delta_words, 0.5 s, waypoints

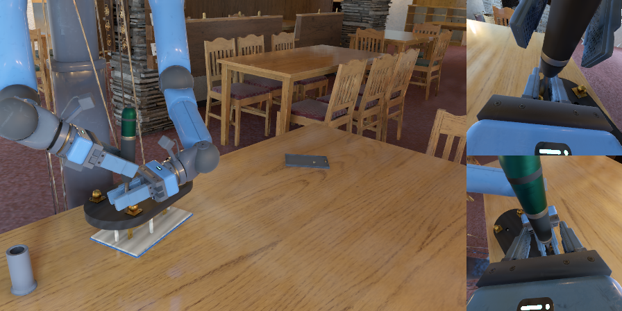R -210 357 801, 76 53 38, 47 -3 -88, 60. L -230 433 787, -78 21 -59, -61 -2 79, 22. Base. Camera 573, 1 38 92, 100 -3 0

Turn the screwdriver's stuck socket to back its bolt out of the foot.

R right 0 tipaway 0 L left 2 away 3 tipnear 1 cw 13 tipright 1 B500500500
